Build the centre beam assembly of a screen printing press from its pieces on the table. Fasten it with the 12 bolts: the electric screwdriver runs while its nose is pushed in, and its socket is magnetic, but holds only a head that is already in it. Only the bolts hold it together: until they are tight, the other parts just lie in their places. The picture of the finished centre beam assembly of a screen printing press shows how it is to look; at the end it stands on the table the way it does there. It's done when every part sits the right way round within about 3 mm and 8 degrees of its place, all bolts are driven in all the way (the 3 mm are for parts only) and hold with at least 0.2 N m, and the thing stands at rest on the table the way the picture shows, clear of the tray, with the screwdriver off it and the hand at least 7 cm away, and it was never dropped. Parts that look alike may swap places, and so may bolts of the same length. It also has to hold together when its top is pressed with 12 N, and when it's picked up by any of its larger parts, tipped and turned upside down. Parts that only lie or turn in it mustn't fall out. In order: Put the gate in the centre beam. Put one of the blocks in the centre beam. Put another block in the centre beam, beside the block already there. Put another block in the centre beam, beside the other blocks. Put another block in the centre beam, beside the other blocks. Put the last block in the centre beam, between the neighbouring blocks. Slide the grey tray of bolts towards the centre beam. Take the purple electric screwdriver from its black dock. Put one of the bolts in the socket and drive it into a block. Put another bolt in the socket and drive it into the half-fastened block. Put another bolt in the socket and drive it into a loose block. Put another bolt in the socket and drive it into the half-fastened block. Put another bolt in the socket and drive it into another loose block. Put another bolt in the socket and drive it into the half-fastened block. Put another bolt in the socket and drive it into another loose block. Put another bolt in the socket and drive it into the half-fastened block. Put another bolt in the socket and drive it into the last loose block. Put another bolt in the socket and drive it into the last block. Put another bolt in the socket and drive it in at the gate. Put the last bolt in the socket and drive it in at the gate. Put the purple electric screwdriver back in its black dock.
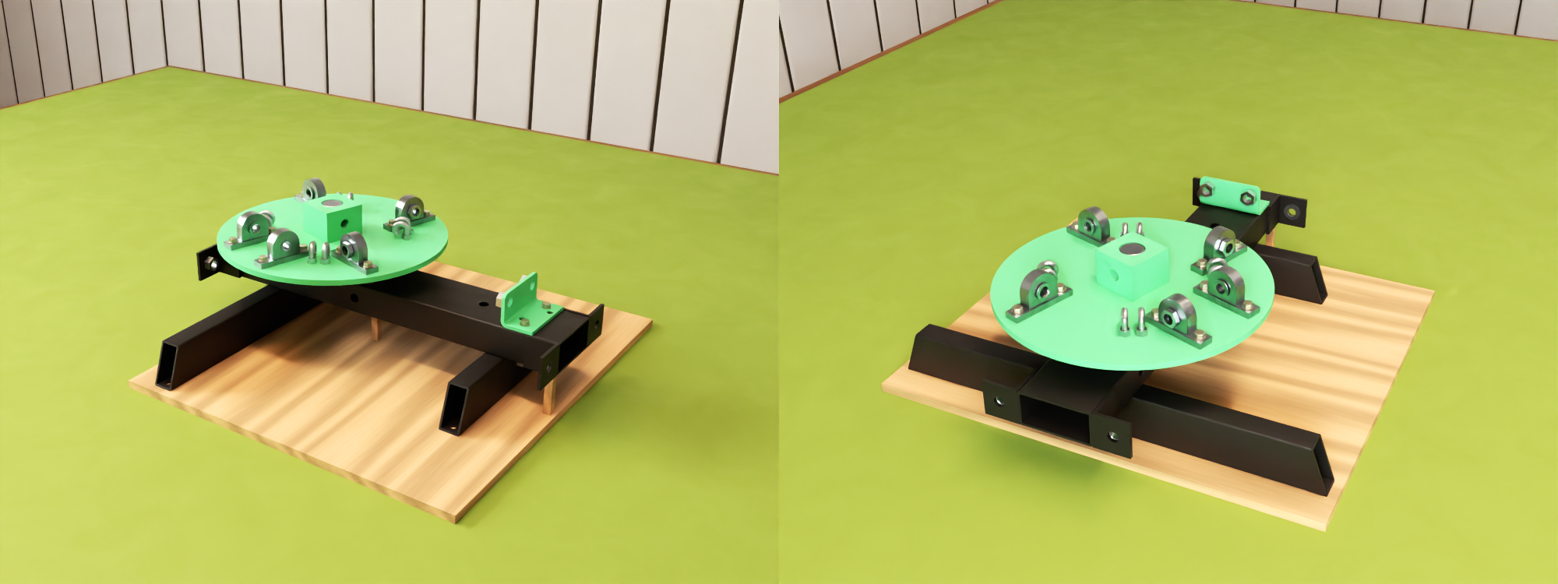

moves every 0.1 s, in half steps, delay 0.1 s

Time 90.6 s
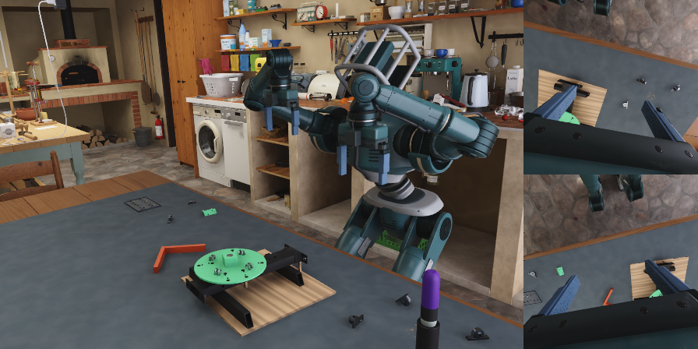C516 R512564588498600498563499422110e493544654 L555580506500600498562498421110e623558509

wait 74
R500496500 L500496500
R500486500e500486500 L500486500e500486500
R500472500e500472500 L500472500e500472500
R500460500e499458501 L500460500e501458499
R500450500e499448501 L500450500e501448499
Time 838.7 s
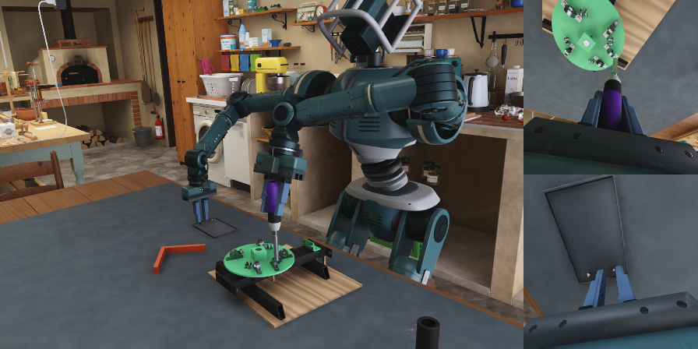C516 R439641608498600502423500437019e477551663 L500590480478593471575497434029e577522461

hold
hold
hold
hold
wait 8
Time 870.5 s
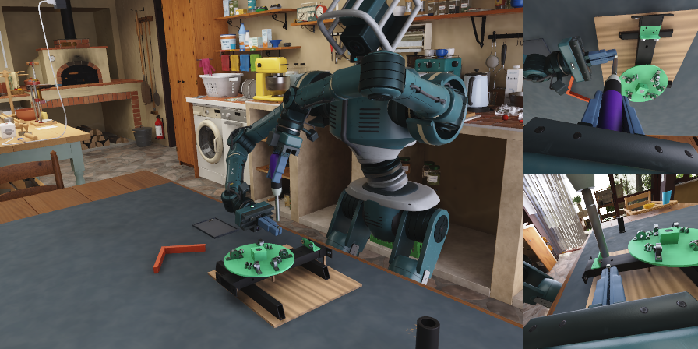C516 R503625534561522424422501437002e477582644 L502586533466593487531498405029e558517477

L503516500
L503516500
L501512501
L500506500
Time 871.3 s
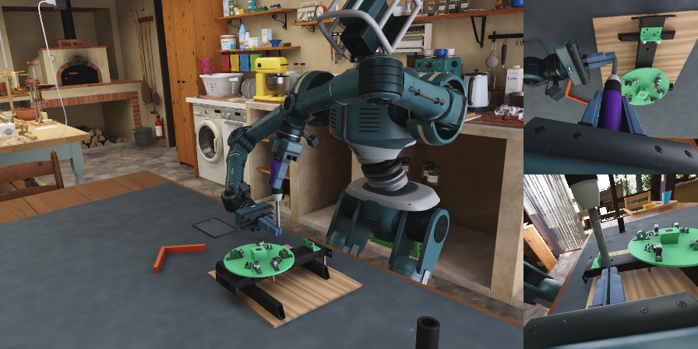C516 R503625534561522424422501437002e477582644 L502590533466593487531498405029e557519477

hold
L500502500
hold
L500500500
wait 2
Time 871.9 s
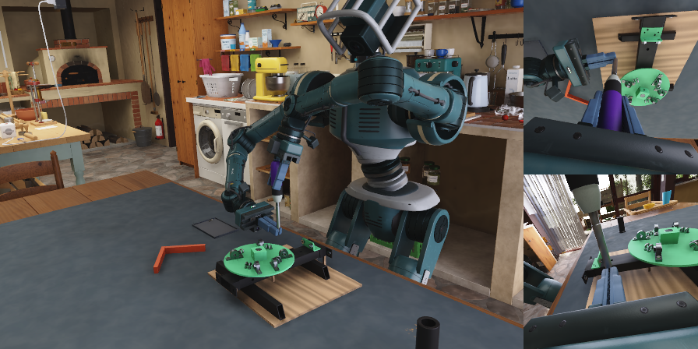C516 R503625534561523424422501437002e477582644 L502591533466593487531498405029e557520477

hold
hold
hold
R500498500
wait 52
R500500500500500500515
hold
hold
hold
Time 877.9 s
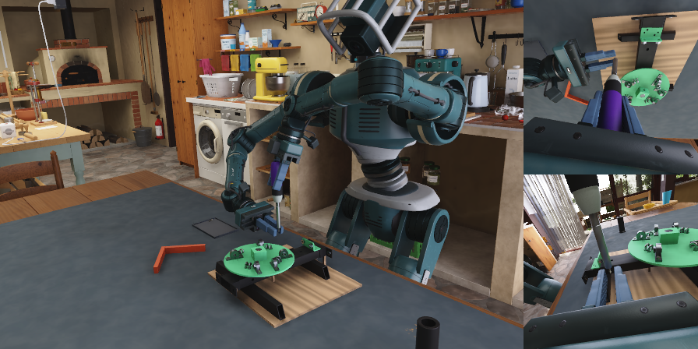C516 R503625534561523424422501437017e477582644 L502591533466593487531498405029e557520477

hold
R500500503 L500494500
R496498507500500500492 L503490500
R489496515500500503500 L508484497
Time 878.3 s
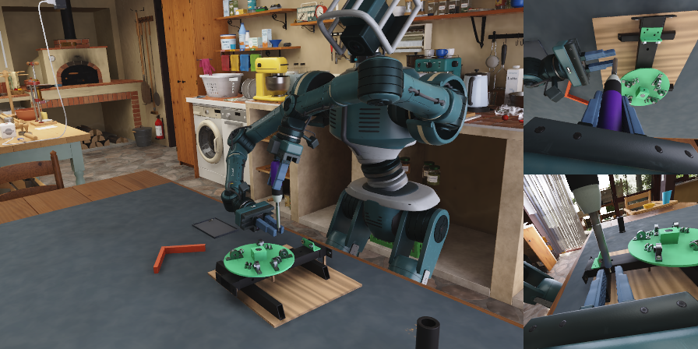C516 R503625534561523424422501437017e477582644 L502591533466593487531498405029e557520477

R481494523499498507500 L517478491e518482489
R472490537501496517500 L532474480
R464488548501494528500 L550472472
R455488561502490540500e492438541 L565482465
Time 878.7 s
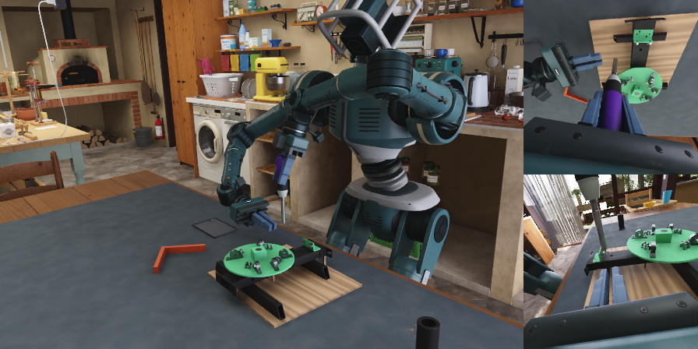C516 R498623540560528425423494436007e477578648 L507587530466593487531498405029e560517474

R446490568502486548500 L573490459
R442494572504482555500 L570506459
R444498573504478558500 L556518465
R443502578505474556500 L540530477499500499500
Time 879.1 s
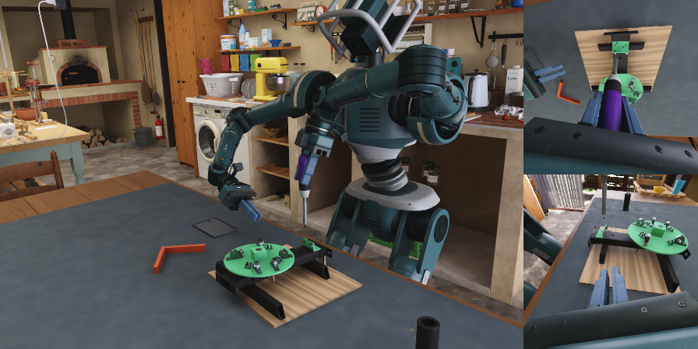C516 R487620554554550432437470428007e476565657 L521586522466593487531498405029e573515465

R443506578508472553500 L525536485e511514488
R441506579510468555500 L512538492
R441508579511466553500 L504532498
R441508579512464549500 L501522501
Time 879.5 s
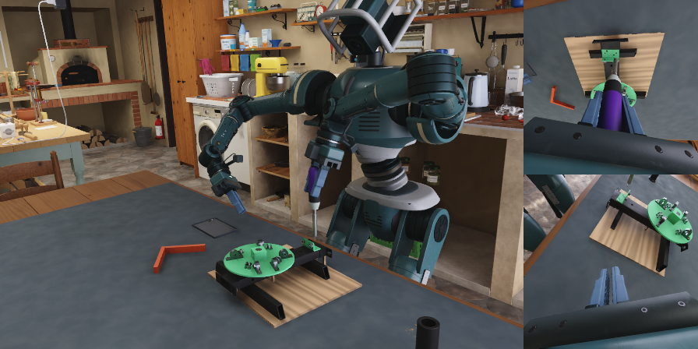C516 R476621570542573446470455416007e479555664 L526593519466593487531498405029e577519462

R441508579513462548500 L500512500
R440508581516460545500 L500506500
R440508578517458543500
R440514575519458539500
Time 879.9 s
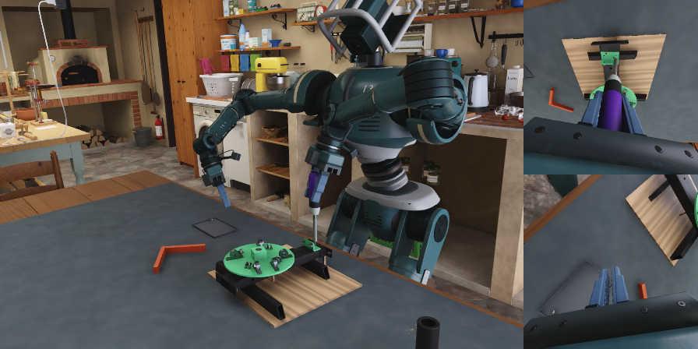C516 R464622587527589464510460409007e482549669 L526596519466593487531498405029e575521462

R440520575522456539500
R444532573524456536500
R449540567523456532500
R459548557521462525500
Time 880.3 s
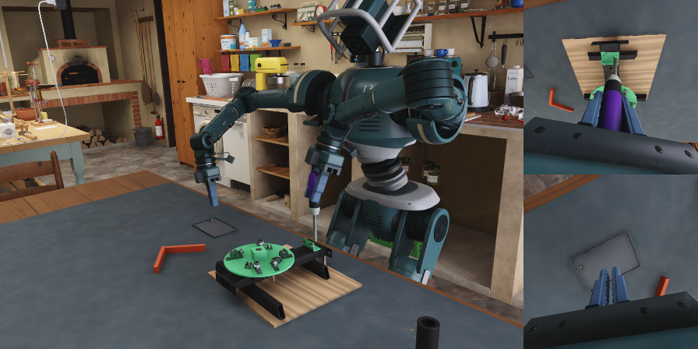C516 R453627602509598484547482413007e483548671 L526596519466593487531498405029e575521462

R467550545519470520500
R479546529512480514500
R489540517507488507500
R495530506
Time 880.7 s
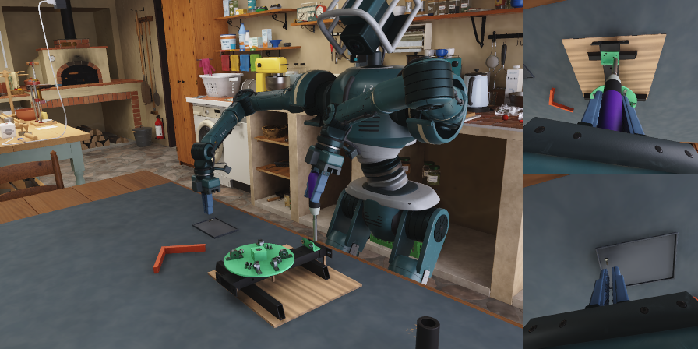C516 R447638610499600496565498424007e482550669 L526596519466593487531498405029e575521462

R499522501501500501500
hold
R500504500
R500500500
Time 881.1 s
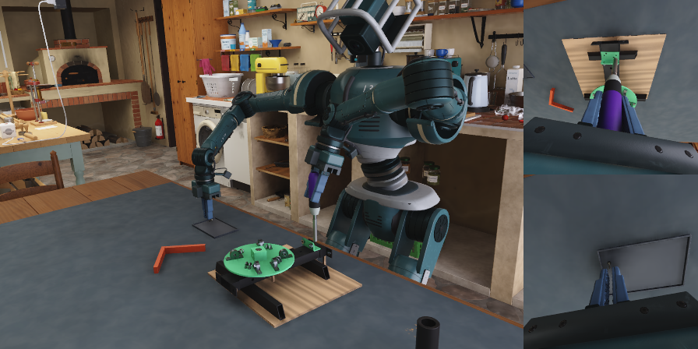C516 R446641611498600498565500424007e482552668 L526596519466593487531498405029e575521462

hold
hold
hold
hold
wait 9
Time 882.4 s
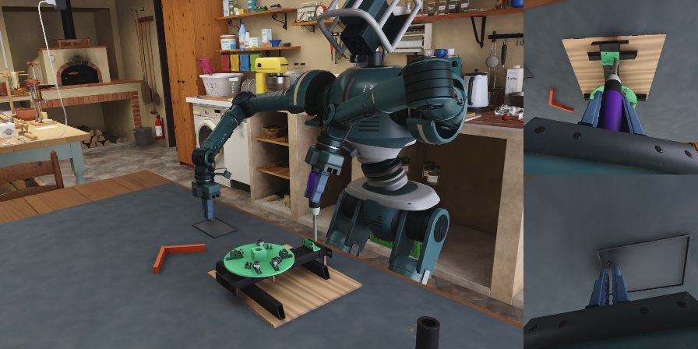C516 R446641611498600498565499424007e482552668 L526596519466593487531498405029e575521462

hold
hold
hold
hold
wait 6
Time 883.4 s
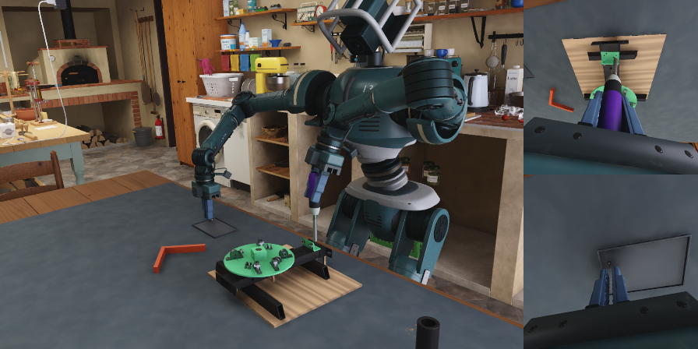C516 R446641611498600498565499424007e482552668 L526596519466593487531498405029e575521462

hold
hold
hold
hold
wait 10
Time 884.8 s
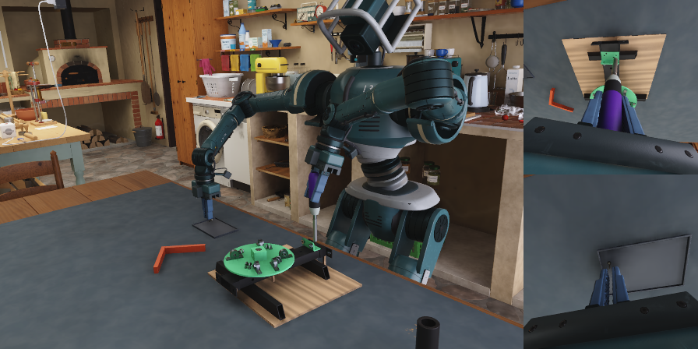C516 R446641611498600498565499424007e482552668 L526596519466593487531498405029e575521462

hold
hold
hold
hold
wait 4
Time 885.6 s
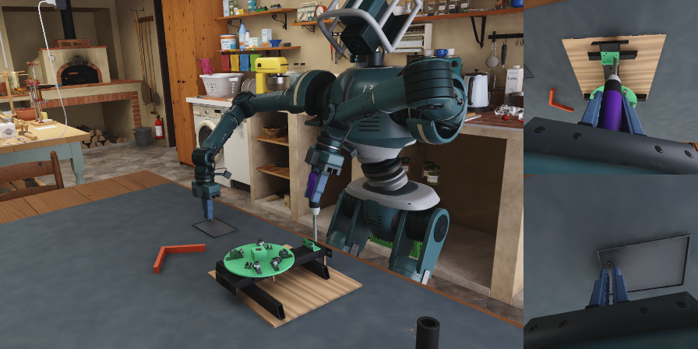C516 R446641611498600498565499424007e482552668 L526596519466593487531498405029e575521462

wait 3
R500502500 L503500500
R499506499500502500500 L503504500
R499510499500506500500 L503508500
R499514499500506500500 L501508501
R500516500500504500500 L501506501
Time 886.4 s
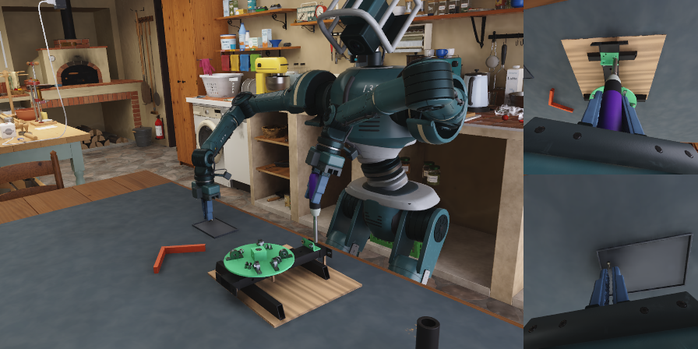C516 R446642611498600498564499423007e481552668 L526597519466593487531498405029e575521462

R500514500 L501504501
R500508500 L500502500
R500506500
L500500500
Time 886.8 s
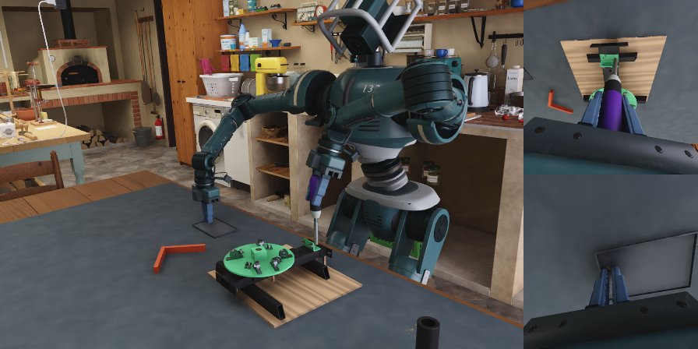C516 R446645611498600498562499422007e481554667 L526598519466593487531498405029e575522462

L500502500
L500504500
hold
R500500500500500500493
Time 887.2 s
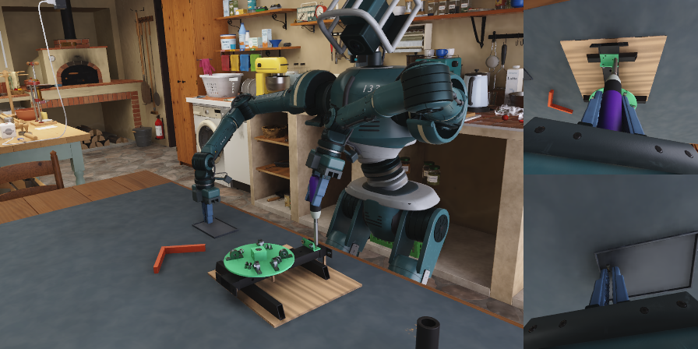C516 R446645611498600498562499422007e481554667 L526599519466593487531498405029e575523462

hold
hold
hold
hold
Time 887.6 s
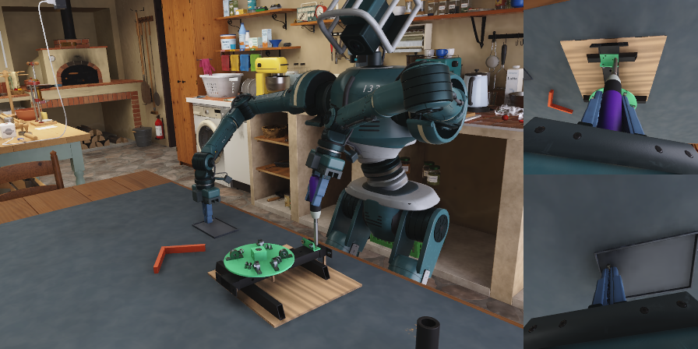C516 R446645611498600498562499422002e481554667 L526599519466593487531498405029e575523462

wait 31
L499500501
L497498500
L499496499
L499496499
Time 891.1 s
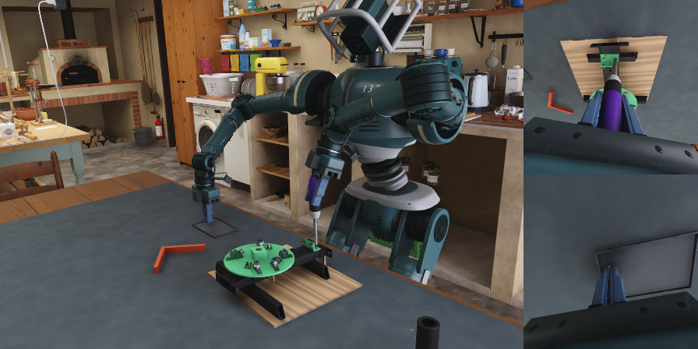C516 R446645611498600498562499422002e481554667 L526599519466593487531498405029e574522462

hold
L499500501
L500502500
hold
